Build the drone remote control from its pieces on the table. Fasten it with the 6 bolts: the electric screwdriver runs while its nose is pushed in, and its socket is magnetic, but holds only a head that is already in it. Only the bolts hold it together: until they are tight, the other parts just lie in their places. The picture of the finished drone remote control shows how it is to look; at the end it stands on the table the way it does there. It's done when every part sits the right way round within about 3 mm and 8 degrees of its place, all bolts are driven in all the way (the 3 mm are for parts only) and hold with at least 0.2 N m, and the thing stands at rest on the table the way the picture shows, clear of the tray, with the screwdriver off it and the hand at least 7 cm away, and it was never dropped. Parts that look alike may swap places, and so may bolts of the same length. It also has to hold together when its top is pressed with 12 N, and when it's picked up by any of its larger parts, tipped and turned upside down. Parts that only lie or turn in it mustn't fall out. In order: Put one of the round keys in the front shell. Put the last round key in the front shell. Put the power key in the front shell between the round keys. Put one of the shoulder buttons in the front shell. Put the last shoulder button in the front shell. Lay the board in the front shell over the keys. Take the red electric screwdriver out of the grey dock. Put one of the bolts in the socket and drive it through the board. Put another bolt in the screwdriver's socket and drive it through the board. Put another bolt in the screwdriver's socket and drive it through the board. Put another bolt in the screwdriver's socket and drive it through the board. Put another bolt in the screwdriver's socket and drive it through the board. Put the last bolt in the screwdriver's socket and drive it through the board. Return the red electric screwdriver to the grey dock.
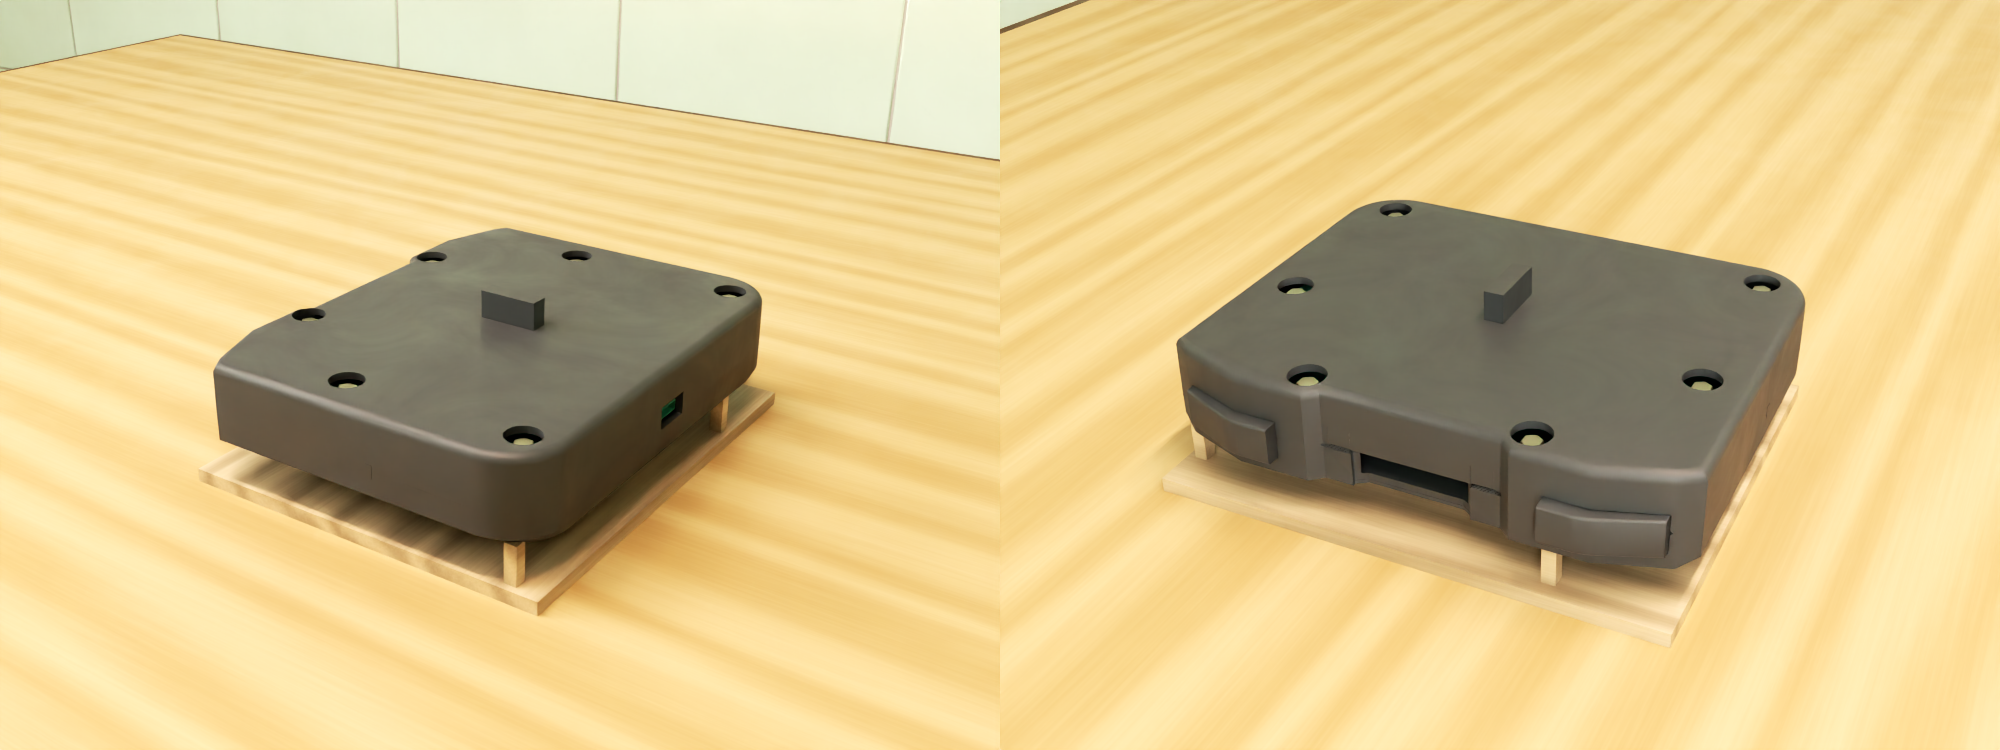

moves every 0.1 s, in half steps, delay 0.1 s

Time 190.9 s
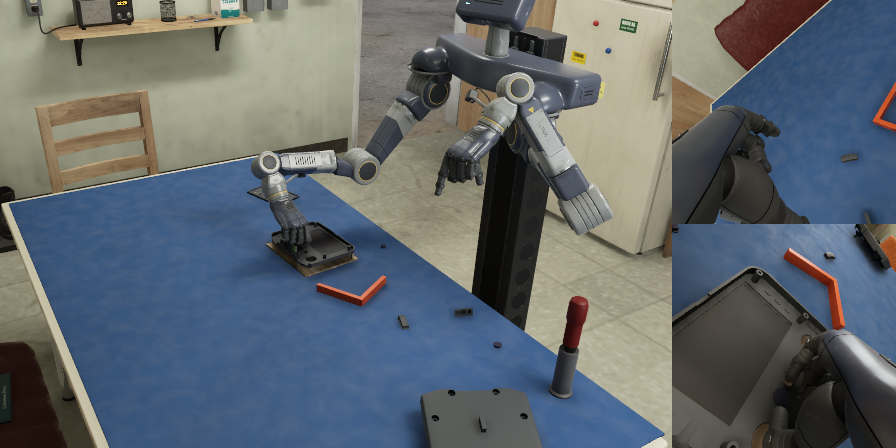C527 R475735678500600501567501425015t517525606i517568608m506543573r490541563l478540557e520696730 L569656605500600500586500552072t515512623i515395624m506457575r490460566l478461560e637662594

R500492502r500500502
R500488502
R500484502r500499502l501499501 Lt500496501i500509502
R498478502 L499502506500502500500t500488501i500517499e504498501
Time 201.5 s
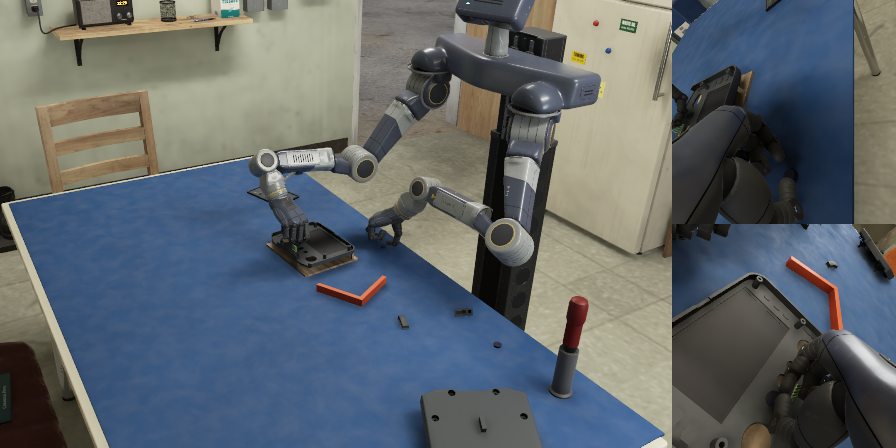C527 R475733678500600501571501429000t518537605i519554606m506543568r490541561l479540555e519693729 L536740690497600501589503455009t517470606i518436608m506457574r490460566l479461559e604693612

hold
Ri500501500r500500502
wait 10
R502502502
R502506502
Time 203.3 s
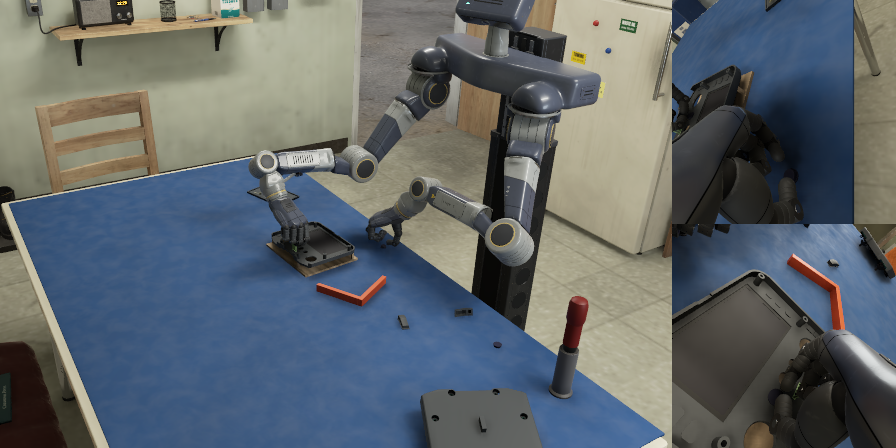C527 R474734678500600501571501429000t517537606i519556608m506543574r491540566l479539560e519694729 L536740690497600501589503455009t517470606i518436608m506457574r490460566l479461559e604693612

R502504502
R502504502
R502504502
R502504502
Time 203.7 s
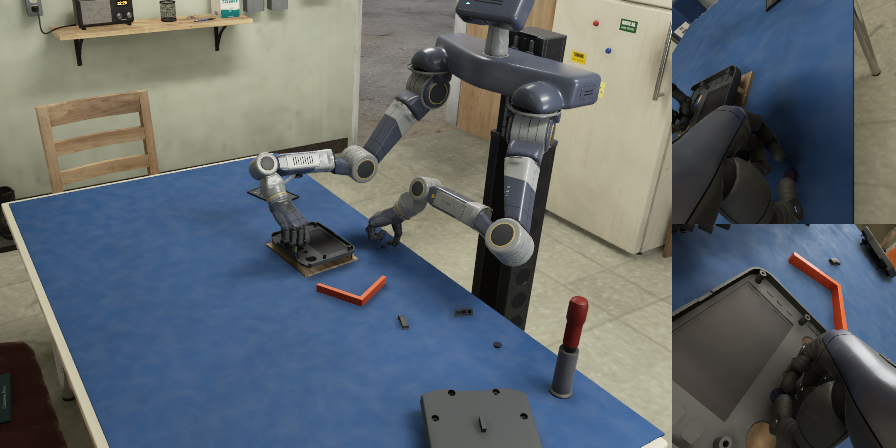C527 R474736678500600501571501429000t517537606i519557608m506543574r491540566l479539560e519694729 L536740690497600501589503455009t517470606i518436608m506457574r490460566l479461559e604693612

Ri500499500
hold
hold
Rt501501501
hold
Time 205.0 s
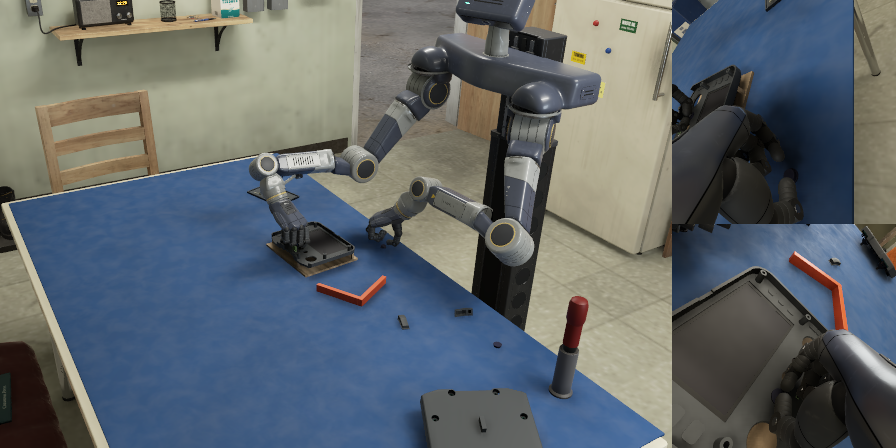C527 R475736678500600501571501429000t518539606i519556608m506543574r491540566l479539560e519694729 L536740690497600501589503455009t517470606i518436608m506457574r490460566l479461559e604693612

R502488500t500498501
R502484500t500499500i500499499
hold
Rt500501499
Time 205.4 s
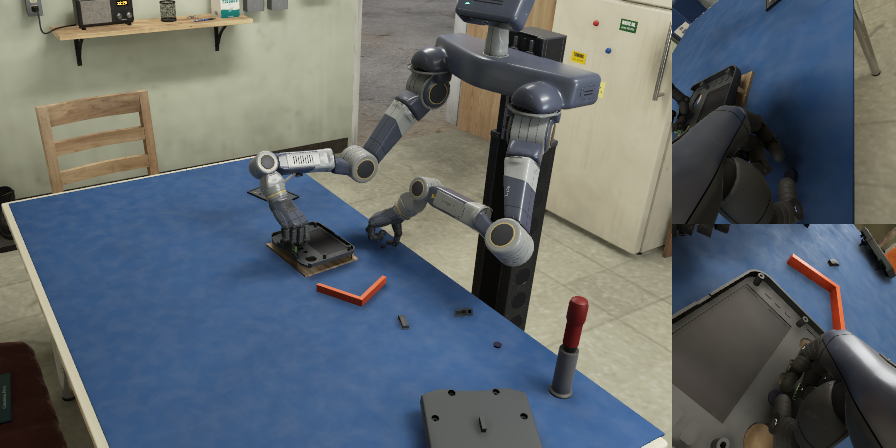C527 R475734677500600501571501429000t518537607i519556608m506543574r491540566l479539560e519694729 L536740690497600501589503455009t517470606i518436608m506457574r490460566l479461559e604693612

hold
Ri500500501
hold
hold
hold
Ri500500499
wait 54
R500488500 L500490502
R498474500500500502500 L500480502
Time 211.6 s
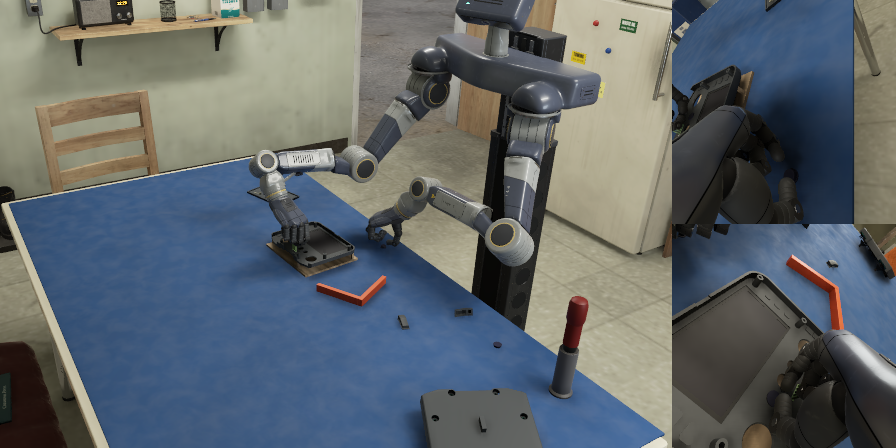C527 R475734677500600501571501429000t518538606i519556608m506543574r491540566l479539560e519694729 L536740690497600501589503455009t517470606i518436608m506457574r490460566l479461559e604693612

R488458500500500508500 L500478502
R478448500500500512500 L500480500500498500500
R463442499501502518500 L500488498
R455444496502502524500 L500496498500498500500
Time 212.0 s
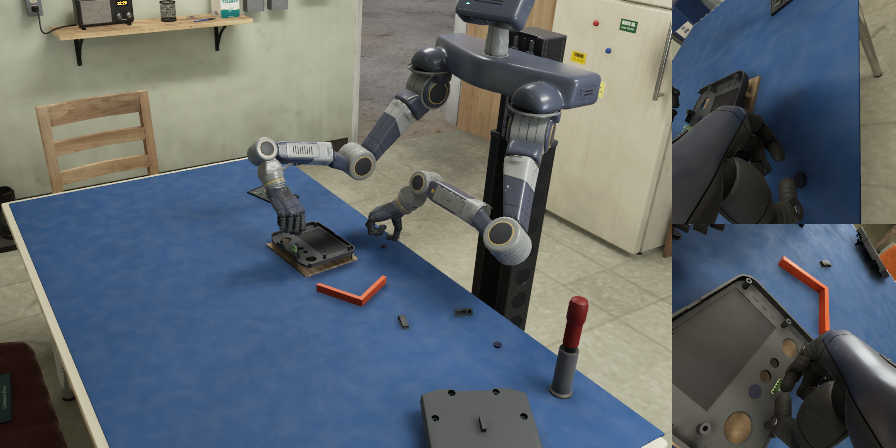C527 R470724677493600501570505429000t518538606i519556608m506543574r491540566l479539560e517691728 L536736690497600501589503455009t517470606i518436608m506457574r490460566l479461559e603692611

R450448495501500526500 L500504498500498500500
R450452495499500529500 L502510498500498500500
R457460498500500524500 L502514500500498500500
R467470498499500518500 L502516500500498500500
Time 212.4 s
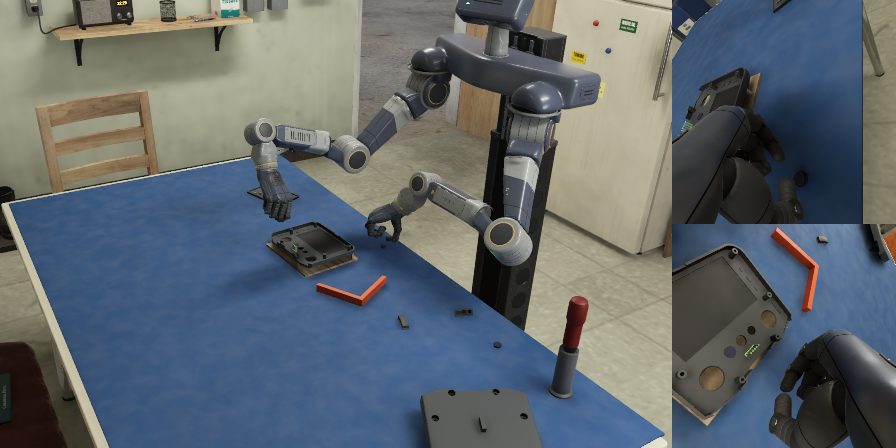C527 R458713676474596502567520429000t518538606i519556608m506543574r491540566l479539560e512686728 L536737690497600501590503457009t517470606i518436608m506457574r490460566l479461559e603693611

R479482498500502512500 L502518500
R491492498499502506500 L502516500
R498496500 L502510502
hold
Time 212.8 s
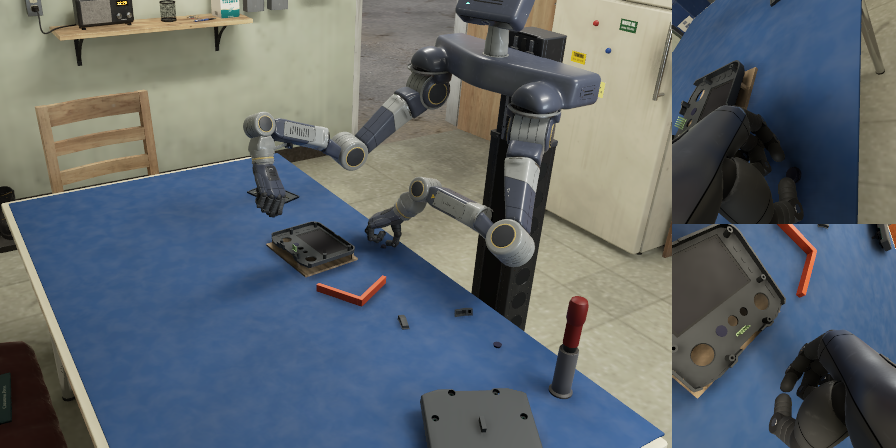C527 R454710676467594502565525428000t518538606i519556608m506543574r491540566l479539560e511683727 L536741689497600501590503457009t517470606i518436608m506457574r490460566l479461559e605694612

R502498502
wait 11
L502500502
L504502501
L504504501
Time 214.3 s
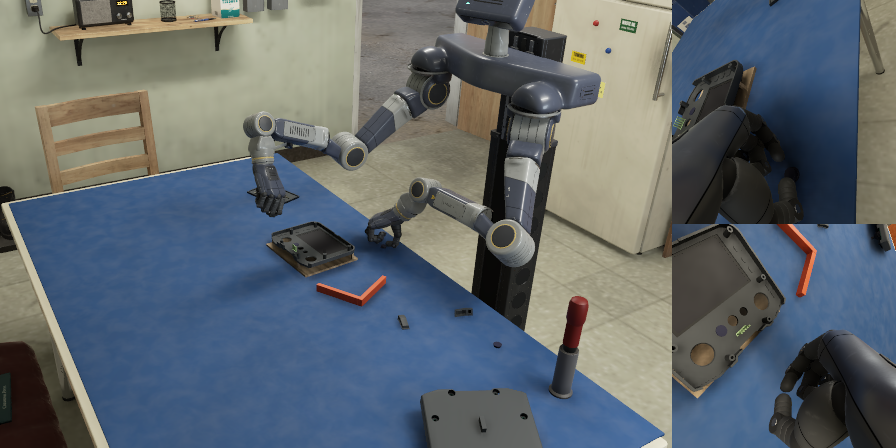C527 R454710676467594502565524428000t518538606i519556608m506543574r491540566l479539560e511683727 L536741690497600501590503457009t517470606i518436608m506457574r490460566l479461559e605694612

L502504500
L502506500
L502506500
L502506502
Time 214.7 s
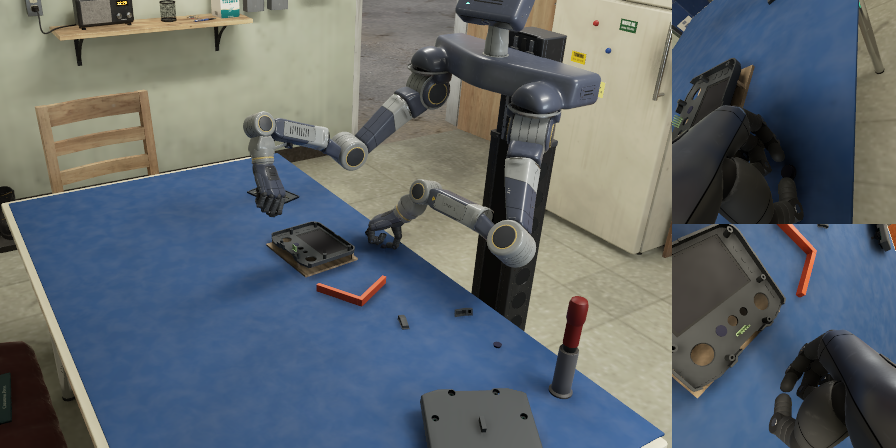C527 R454710676467594502565524428000t518538606i519556608m506543574r491540566l479539560e511683727 L536742689497600501590503457009t517470606i518436608m506457574r490460566l479461559e606695612

L502506502
L502504502
L502504500
hold
Lt500500501
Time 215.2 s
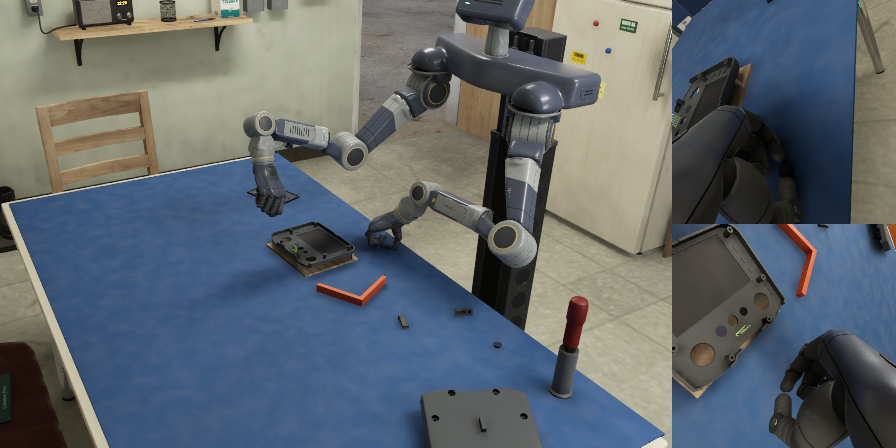C527 R454710676467594502565524428000t518538606i519556608m506543574r491540566l479539560e511683727 L536743690497600501590503457009t517470606i518436607m506457574r490460566l479461559e606695613

Lt500496501i500505501
hold
Lt500496500i500505500
Lt500497500i500505500
Li500505500
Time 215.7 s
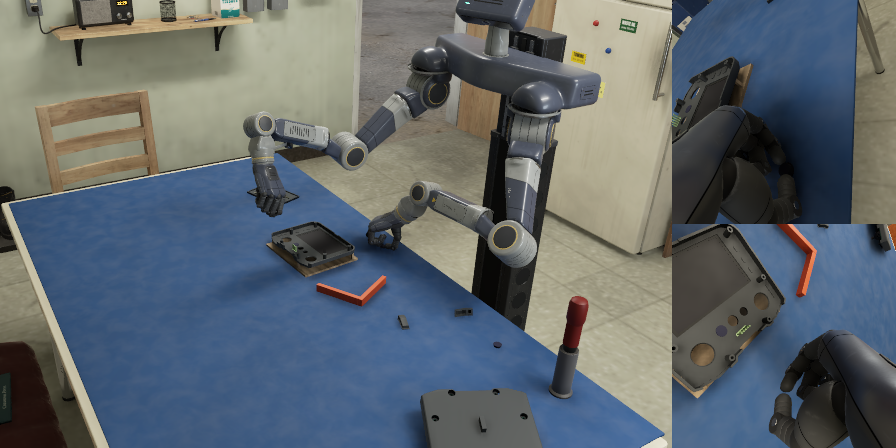C527 R454710676467594502565524428000t518538606i519556608m506543574r491540566l479539560e511683727 L536743690497600501590503457003t517467606i518440608m506457574r490460566l479461559e606695613

Lt500502500i500501500
Lt501499498i501503498m500499499r500499499l500500499
Lt501497497i501504497m500500497r500500497l500500497
Lm500500497l501500497
Lt500496498i500505498m500500497r500500497e538546538
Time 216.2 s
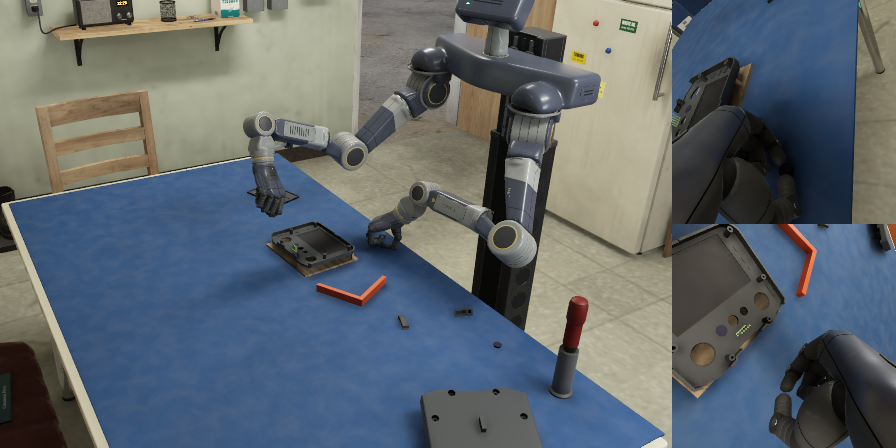C527 R454710676467594502565524428000t518538606i519556608m506543574r491540566l479539560e511683727 L536743689497600501590503457004t518467606i518441607m506456572r490460565l479461558e606695613

Li501506498m500500497r500500497l501499498
Lm500500497l500500498
Lt500497499m500500497r500500497l500500498
Lm500500497r500500497l500500498
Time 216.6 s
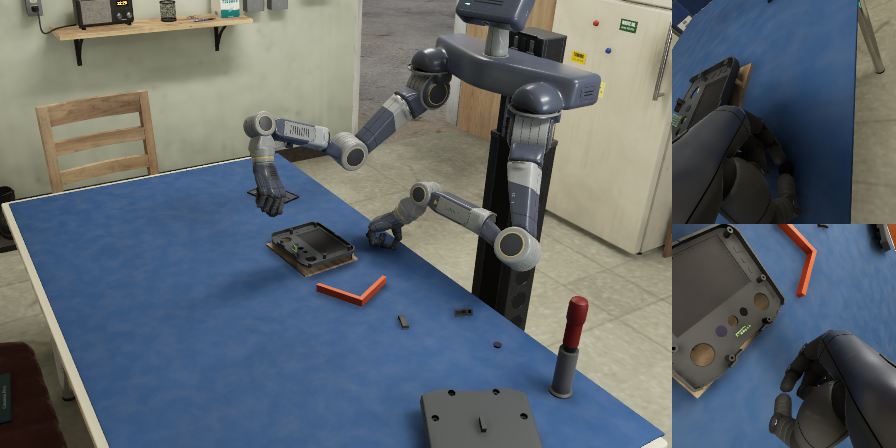C527 R454710676467594502565524428000t518538606i519556608m506543574r491540566l479539560e511683727 L536743689497600501590503457003t518467606i518440607m506457568r491460561l479460555e611701617

Lm500500497l500499498
Lm500500497r499499498l500499498
Lm500499498l500499498
Lm500499498
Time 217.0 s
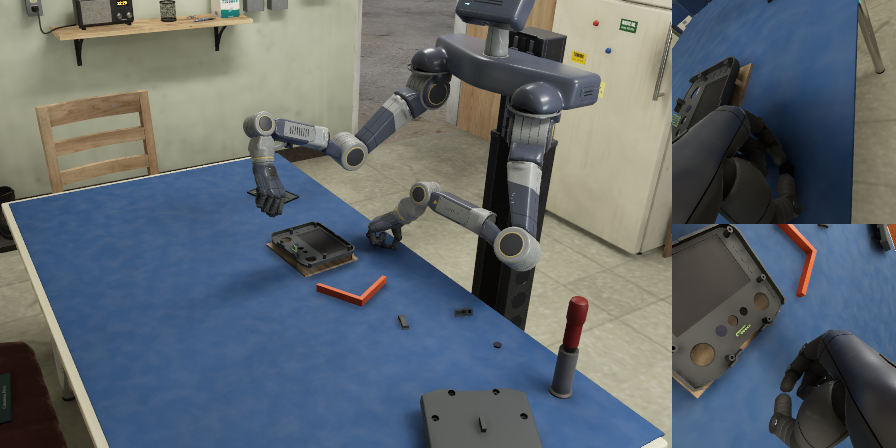C527 R454710676467594502565524428000t518538606i519556608m506543574r491540566l479539560e511683727 L536743689497600501590503457003t518467606i518441608m506457565r490460558l479459553e611701617

Lm500499499r500499499l500499499
hold
Lr500499499
Lr500498499
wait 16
L502502502
L504498501
L504494501
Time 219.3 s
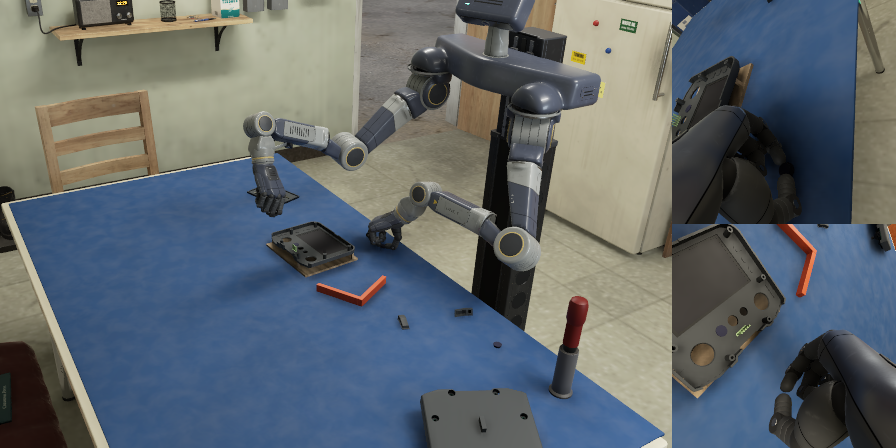C527 R454710676467594502565524428000t518538606i519556608m506543574r491540566l479539560e511683727 L536743689497600501590503457004t518467606i518441608m506455563r490457556l478458551e611701617

Rt500497500i500503500 L502488500
R504498501500498502500t500490500i499510500 L500480500502498500500t501496498
R508498500501496504500 L501472496504498497500
R514500499499494506500 L498468490507498493500
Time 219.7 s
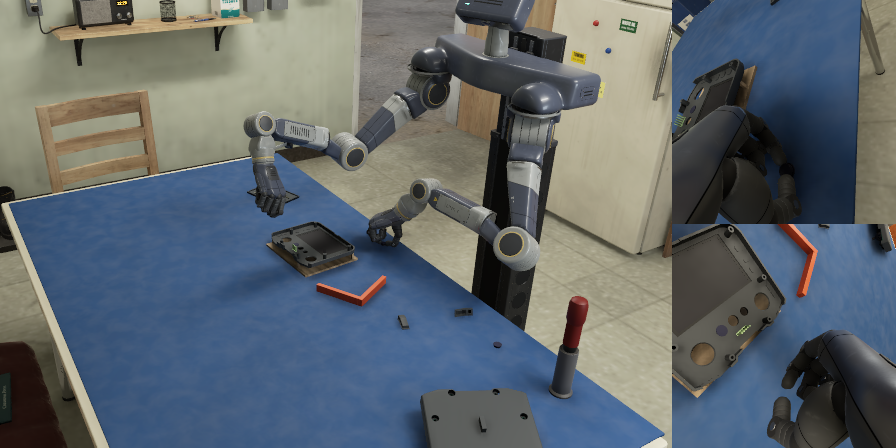C527 R454710676466594502566525429005t518532606i518562608m506543574r491540566l479539560e511683727 L536740689498600502591503458004t518467606i519441608m506455563r490457556l478458551e611701617

R522498498498490511500 L493468485512496488500
R530498498498486513500 L492472479515492483500
R534496498498484513500 L492476477517492483500
R536496497498484513500 L494478479519492482500
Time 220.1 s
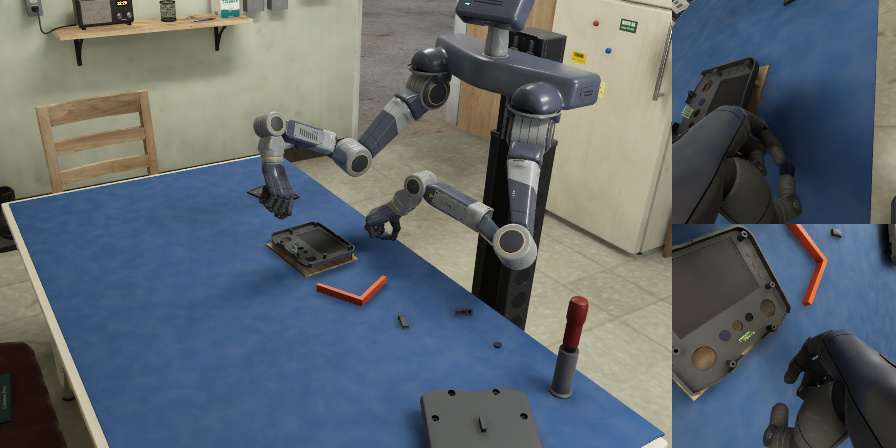C527 R459709675459591498569530434011t518528606i518566608m506543574r491540566l479539560e514688728 L535734686508599511592497462004t518467606i519441608m506455563r490457556l478458551e609698614

R534496498498484513500 L494480477519492482500
R532498496498484513500 L491480475519492482500
R534498496498482513500 L489482476519492482500e494486489
R534496498498482513500 L488482478519492482500
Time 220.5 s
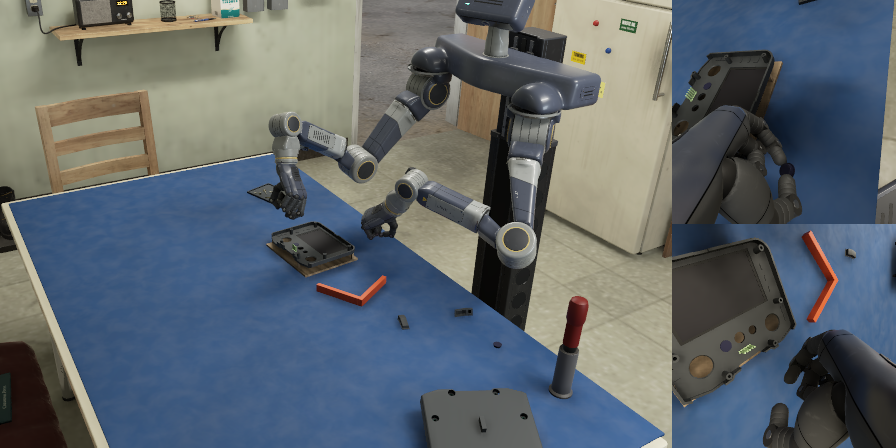C527 R465709674450586491573536443011t518528606i518566608m506543574r491540566l479539560e518694730 L534729681520594526594489466004t518467606i519441608m506455563r490457556l478458551e609696612

R534494498496482513500 L490484478519492482500
R534496496496484513500 L492486477517492483500
R534496496496484511500 L490488479517492483500
R534496496496482511500 L490488479519492484500
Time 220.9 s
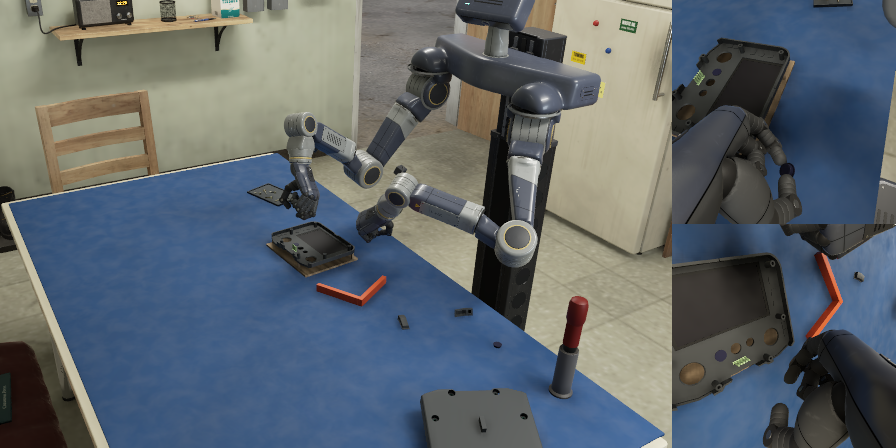C527 R472708672444581482576542451011t518528606i518566608m506543574r491540566l479539560e523699732 L532725677530586540594481470004t518467606i519441608m506455563r490457556l478458551e608694611

R534496496496482511500 L492486479519492484500
R534496496496482511500 L492488477519492482500
R532496496496482511500 L492490477519492482500
R532496498496482511500 L492490477517492483500
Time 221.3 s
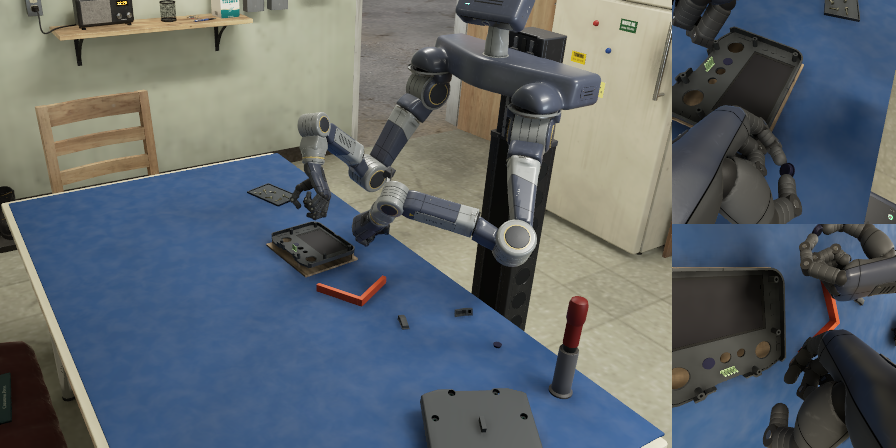C527 R480707671440575471579548461011t518528606i518566608m506543574r491540566l479539560e526702734 L530722672538575554592473472004t518467606i519441608m506455563r490457556l478458551e607693611

R534496498496482509500 L492490479517492483500e489490496
R534496498494482509500 L490490481519492482500
R534496496494482509500 L490490481519492482500
R534498496494482509500 L492490481519492482500
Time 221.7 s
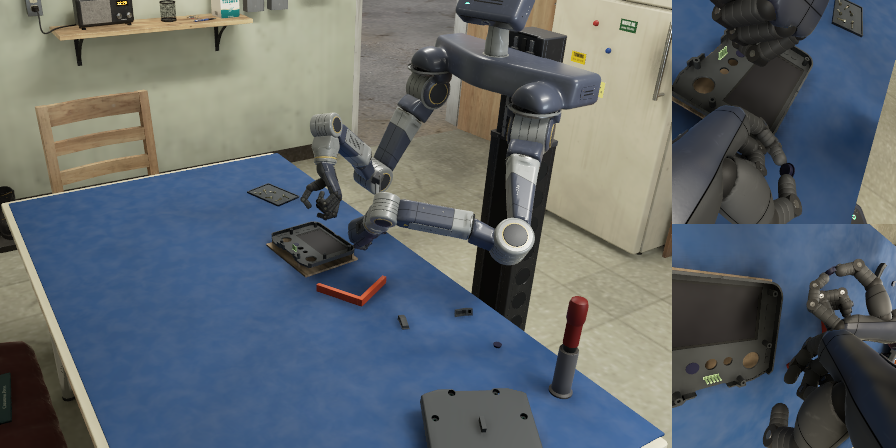C527 R487706669439569460580553470011t518528606i518566608m506543574r491540566l479539560e530706736 L528720668544561566590464473004t518467606i519441608m506455563r490457556l478458551e605692610

R532498496494482509500 L492490481519492484500
R531496494492482510500 L492490481519492484500
R531498494492482510500 L492490479519492482500
R531498494492480510500 L492488479517492483500
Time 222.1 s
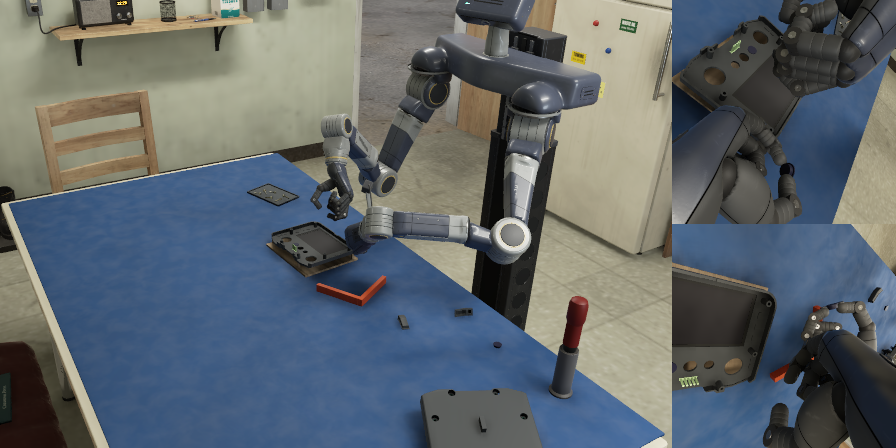C527 R494705667441562448579557478011t518528606i518566608m506543574r491540566l479539560e534709739 L526717664546544577586457473004t518467606i519441608m506455563r490457556l478458551e603692611

R531498494492480510500 L492488479517492483500
R531498494492482510500 L490490481519492482500
R531498494492482510500 L491492483519492484500
R531498494489482508500 L493492485519494484500
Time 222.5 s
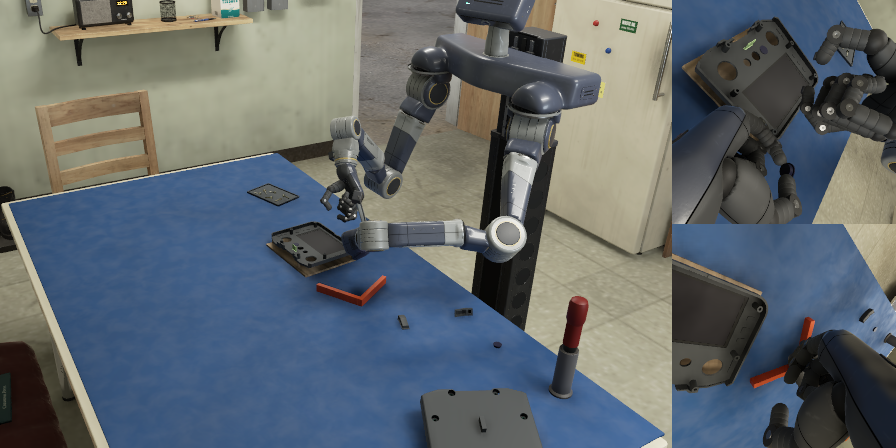C527 R500705665445554437577562486011t518528606i518566608m506543574r491540566l479539560e538711741 L523714660546526585581449472004t518467606i519441608m506455563r490457556l478458551e600691612

R529500493489482508500 L495492485519494482500e486492499
R529500493489480508500 L493490483519492482500
R533498492487480508500 L493490483519492482500
R533496490487482508500 L491490485519492484500
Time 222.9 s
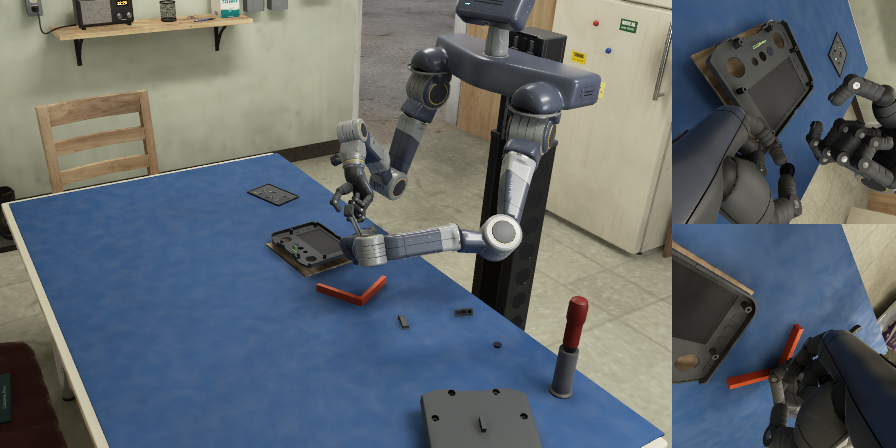C527 R507704662452545425575566491011t518528606i518566608m506543574r491540566l479539560e543714744 L521712656543507590576443468004t518467606i519441608m506455563r490457556l478458551e597691612

R531498490487482508500 L491490485519492484500
R530500488485482509500 L492490487519494482500
R530502484485482509500 L492490489519494482500
R527504481487482508500 L495490493517494485500
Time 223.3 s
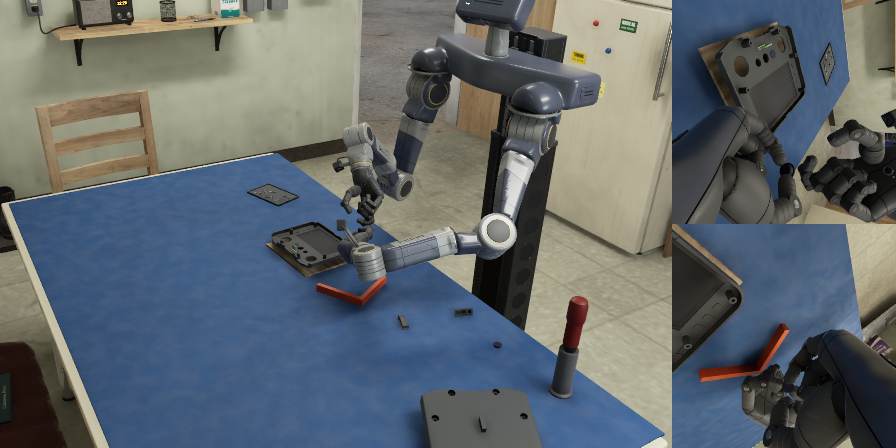C527 R514704659460534415571570494011t518528606i518566608m506543574r491540566l479539560e548716747 L519709653538488592570439463004t518467606i519441608m506455563r490457556l478458551e594691613

R522504478487484508500 L498490498516494487500
R512504475491490506500 L501492504510494490500
R503506475494494503500 L501494508507496495500
R499504484 L501496508
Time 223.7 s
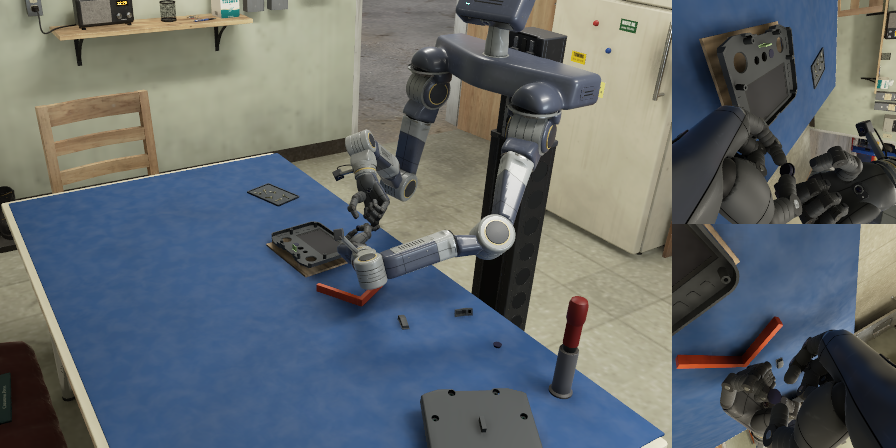C527 R518704653467525409568573496011t518528606i518566608m506543574r491540566l479539560e551717748 L518706653532476591566436460004t518467606i519441608m506455563r490457556l478458551e594692615

hold
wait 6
L502498502
hold
hold
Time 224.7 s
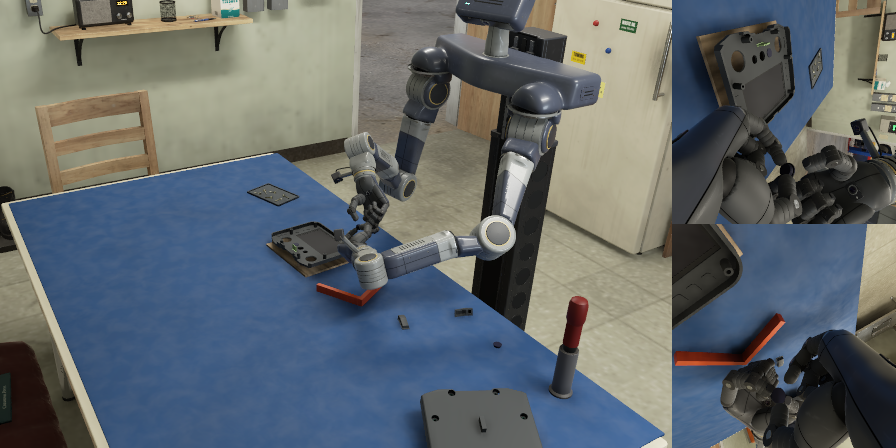C527 R517705652467525409568574496011t518528606i518566608m506543574r491540566l479539560e550716748 L518706653532475591566437459004t518467606i519441608m506455563r490457556l478458551e594693615

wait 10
R502500500 Lt500495497
R502502498
R501502496
R499502494
R497502494
